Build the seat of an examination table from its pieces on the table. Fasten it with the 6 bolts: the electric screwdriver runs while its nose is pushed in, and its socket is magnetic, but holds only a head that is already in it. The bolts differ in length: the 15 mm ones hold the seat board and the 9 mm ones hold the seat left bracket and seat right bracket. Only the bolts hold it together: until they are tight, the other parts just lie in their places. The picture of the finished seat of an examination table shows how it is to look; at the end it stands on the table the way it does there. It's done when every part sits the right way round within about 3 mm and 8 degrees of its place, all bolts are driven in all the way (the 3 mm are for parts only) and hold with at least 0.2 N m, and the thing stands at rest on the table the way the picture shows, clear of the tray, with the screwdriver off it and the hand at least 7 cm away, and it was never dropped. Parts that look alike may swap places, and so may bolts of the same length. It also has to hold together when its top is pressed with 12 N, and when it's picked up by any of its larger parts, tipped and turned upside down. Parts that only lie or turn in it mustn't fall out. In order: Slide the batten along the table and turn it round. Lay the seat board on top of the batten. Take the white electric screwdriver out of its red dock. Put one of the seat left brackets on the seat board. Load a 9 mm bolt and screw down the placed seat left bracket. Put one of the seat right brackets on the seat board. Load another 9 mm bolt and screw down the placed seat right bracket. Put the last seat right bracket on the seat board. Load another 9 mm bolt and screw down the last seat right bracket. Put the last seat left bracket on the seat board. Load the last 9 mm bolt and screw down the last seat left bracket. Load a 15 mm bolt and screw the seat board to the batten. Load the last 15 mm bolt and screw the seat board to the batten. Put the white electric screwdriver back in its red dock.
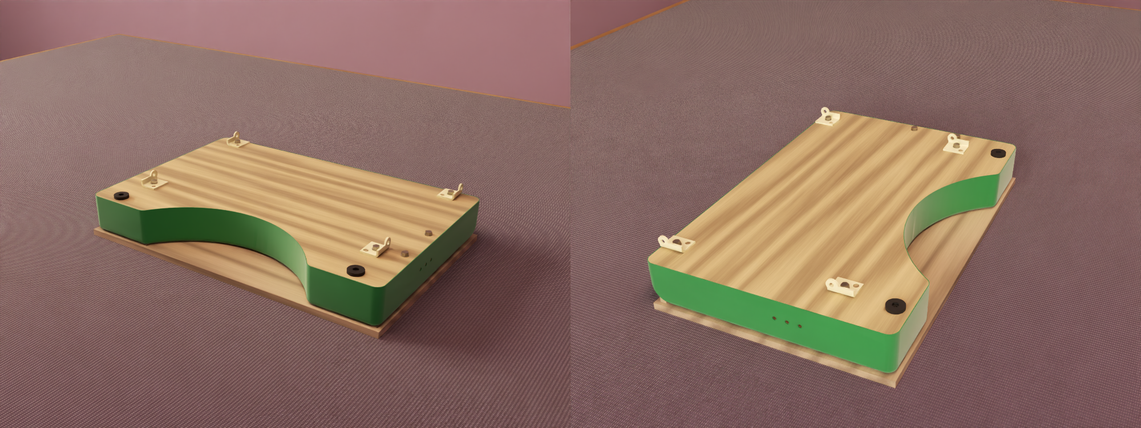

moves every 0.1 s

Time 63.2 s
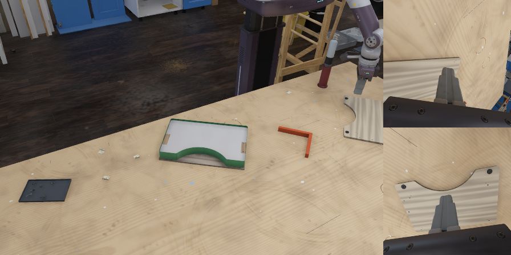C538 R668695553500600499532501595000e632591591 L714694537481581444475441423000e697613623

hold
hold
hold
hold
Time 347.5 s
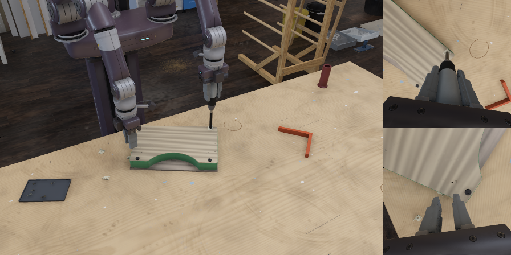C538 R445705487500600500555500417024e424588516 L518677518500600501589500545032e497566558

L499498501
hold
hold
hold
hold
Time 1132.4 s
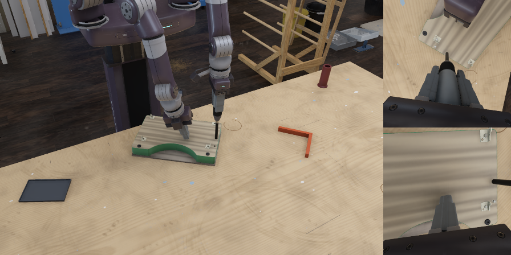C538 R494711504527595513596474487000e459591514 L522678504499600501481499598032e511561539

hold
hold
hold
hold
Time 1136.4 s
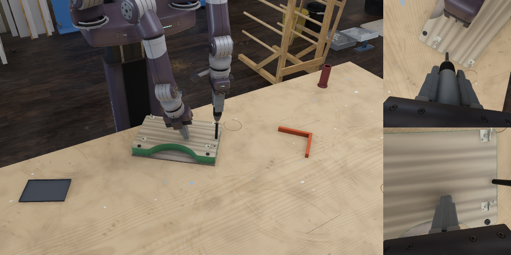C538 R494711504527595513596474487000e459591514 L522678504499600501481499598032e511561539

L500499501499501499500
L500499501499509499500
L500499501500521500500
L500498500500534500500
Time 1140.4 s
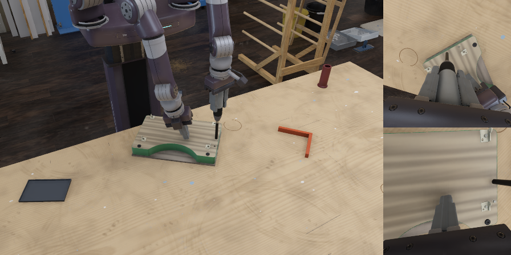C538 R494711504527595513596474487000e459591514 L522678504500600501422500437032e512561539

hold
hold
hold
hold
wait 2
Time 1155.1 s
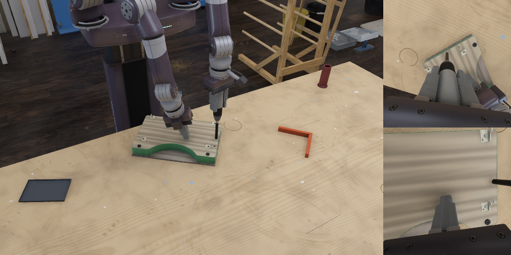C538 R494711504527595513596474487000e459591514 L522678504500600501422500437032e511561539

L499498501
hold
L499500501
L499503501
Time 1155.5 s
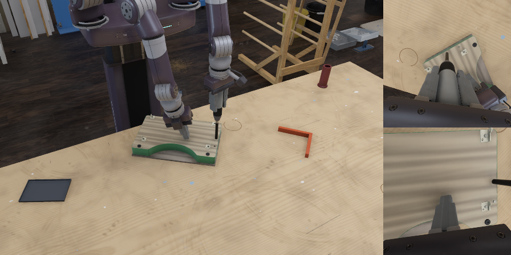C538 R494711504527595513596474487000e459591514 L522678504500600500422501437032e511561539

L499505501
hold
L499500502
L499497502
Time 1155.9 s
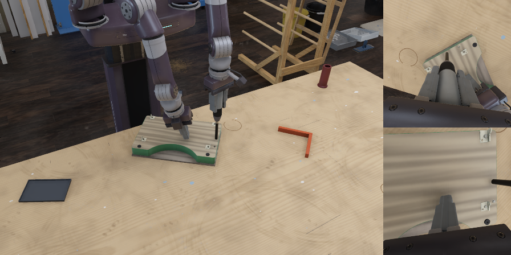C538 R494711504527595513596474487000e459591514 L522678504500600500422500437032e511561538

L499496502
hold
hold
L499497501501501501500
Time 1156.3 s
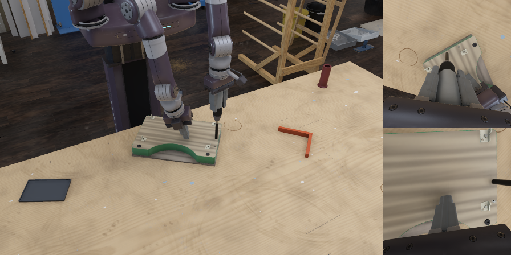C538 R494711504527595514596474487000e459591514 L522678504500600500422500437032e511561539

hold
hold
L498498502500500500500
hold
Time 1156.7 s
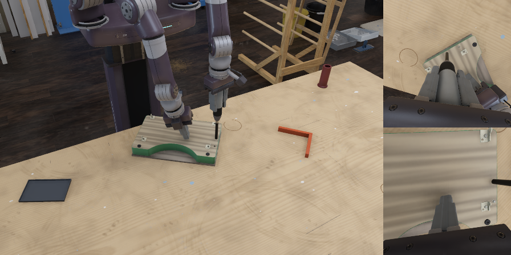C538 R494711504527595513596474487000e459591514 L522678504501600500422500438032e511561539

hold
hold
hold
hold
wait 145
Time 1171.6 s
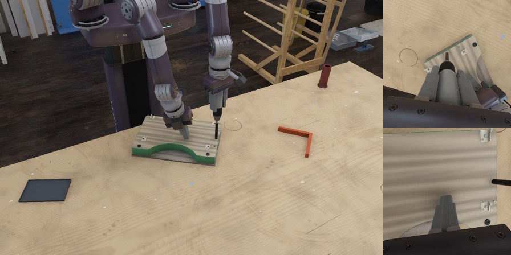C538 R494711504527595514596474487000e459591514 L522678504500600500422500438032e511561539

hold
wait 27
L499499501
L499503501
L499506501
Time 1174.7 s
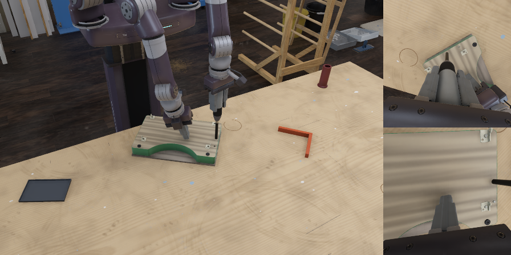C538 R494711504527595513596474487000e459591514 L522678504500600500422500438032e511561539

hold
L499502501
L499498501
L499496502
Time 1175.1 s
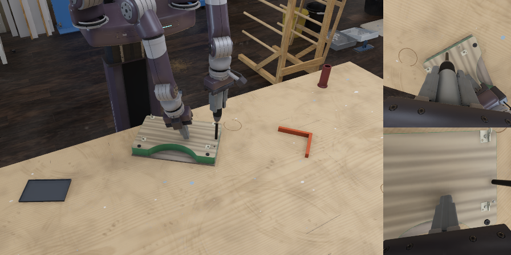C538 R494711504527595513596474487000e459591514 L522678504500600500423500437032e511561539

hold
hold
L499498501
hold
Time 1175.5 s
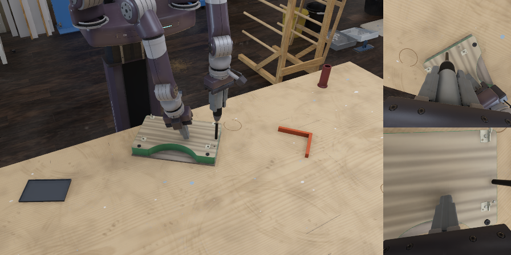C538 R494711504527595513596474487000e459591514 L522678504500600500422500437032e511561539

hold
hold
hold
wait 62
R499502501
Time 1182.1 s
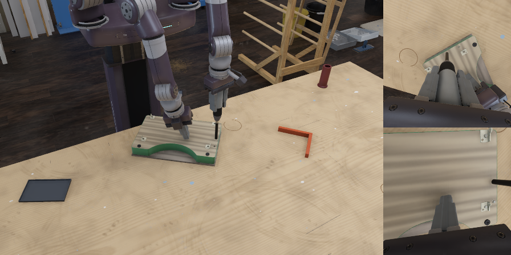C538 R494711504527595513596474487000e459591514 L522678504500600500422500438032e511561539

R499504501
R500503501
R499501501
hold
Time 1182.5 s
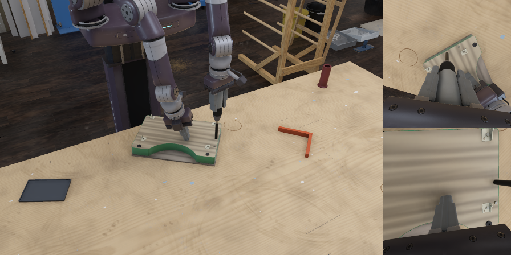C538 R495712504527595514596474487000e459593514 L522678504500600500422500438032e511561539

R499500501
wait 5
L499498501
L499497501
L499496501
L499494501
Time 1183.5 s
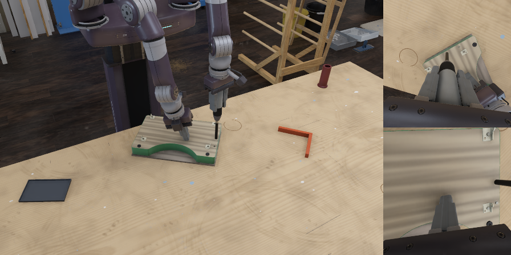C538 R494712504527595514596474487000e459593514 L522678504500600500422500438032e511561539

L499493501
L499493501
R499499501 L499492502
L499491502
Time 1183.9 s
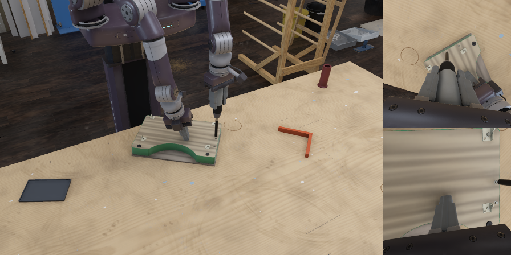C538 R494712504527595513596474487000e459593514 L522675504500600500422500438032e511559540

L499491502
L498491503
L498492503
L498492502
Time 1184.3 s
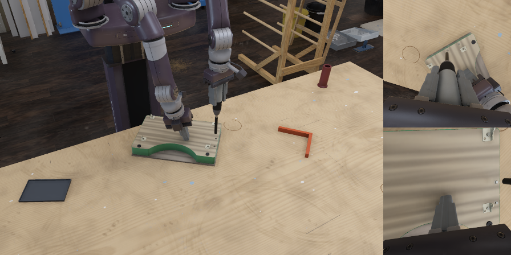C538 R494712504527595514596474487000e459593514 L521672505500600500422500438032e510556541

L499494501
L499496500
hold
L499498501
hold
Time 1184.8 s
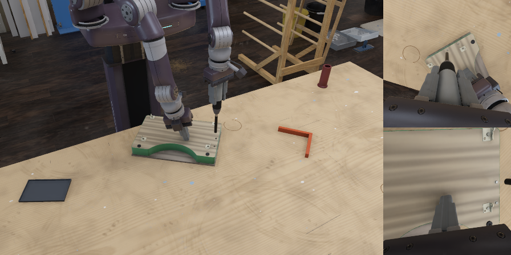C538 R494712504527595514596474487000e459593514 L521671505500600500422500438032e510555542

hold
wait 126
L499500500
R499498500 L500502500
R499497500 L500504499
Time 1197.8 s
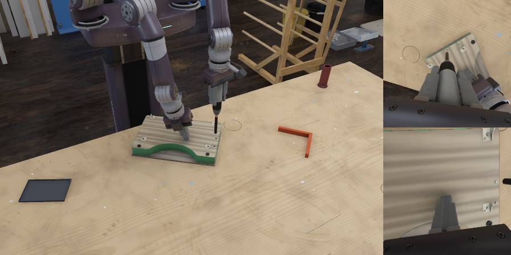C538 R494712504527595513596474487000e459593514 L521672505500600501422500438032e510556541

R499496501 L501505499
L501506499
R500498501 L501506499
L500505500
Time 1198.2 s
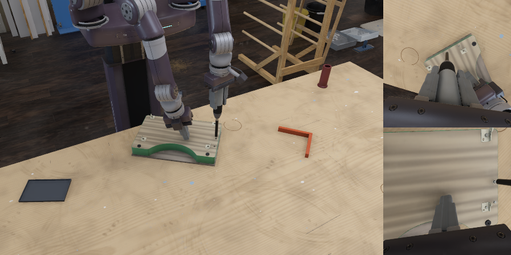C538 R495711504527595513596474487000e459592514 L522676504500600501422500438032e511559540

L499503500
L499502501
L499502501
hold
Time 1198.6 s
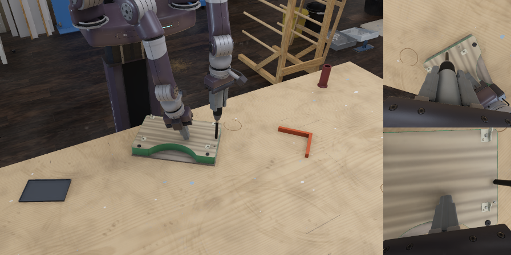C538 R495711504527595513596474487000e459592514 L522677504500600500422500438032e511560539

L499500501
L499500501
hold
hold
L500499501
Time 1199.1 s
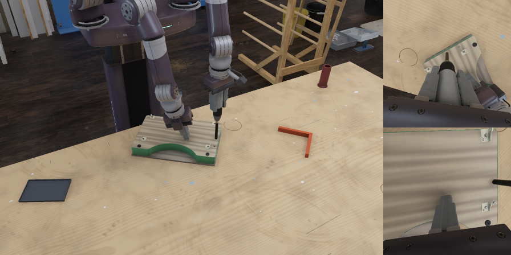C538 R495711504527595514596474487000e459592514 L522678504500600500422500437032e511561539

hold
hold
L499499501
hold
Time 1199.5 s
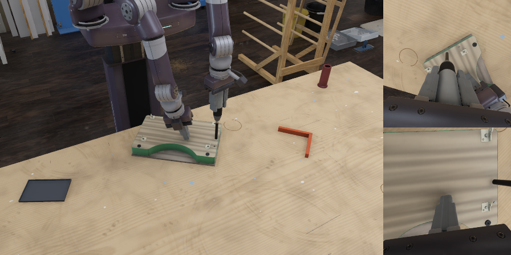C538 R495711504527595513596474487000e459592514 L522678504500600500422500437032e511561539

hold
hold
hold
hold
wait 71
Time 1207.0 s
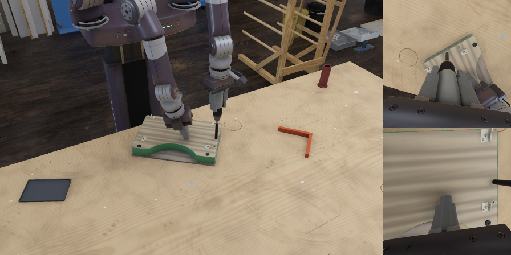C538 R495711504527595513596474487000e459592514 L522678504500600500422500438032e511561539

hold
hold
hold
hold
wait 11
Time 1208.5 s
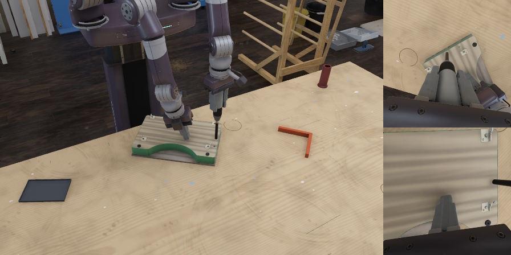C538 R495711504527595513596474487000e459592514 L522678504500600500422500438032e511561539

hold
hold
hold
hold
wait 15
